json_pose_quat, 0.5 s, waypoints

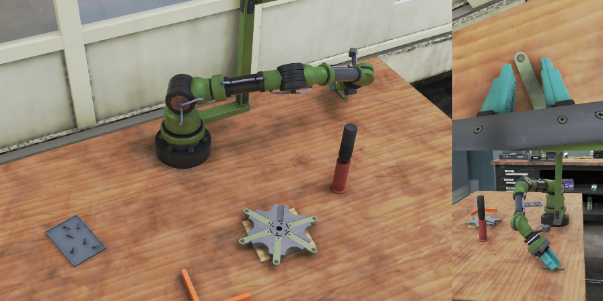R -49 599 24, -69 16 -71, 22 98 0, 35. Camera 1294 -541 1290, -65 35 -68, 45 89 3
{"arm": {"position": [-0.049, 0.599, 0.024], "rotation": [0.378, -0.100, -0.919, -0.043], "gripper": 0.035}}

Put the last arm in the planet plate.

{"arm": {"position": [-0.049, 0.599, 0.019], "rotation": [0.378, -0.105, -0.919, -0.044], "gripper": 0.000}}
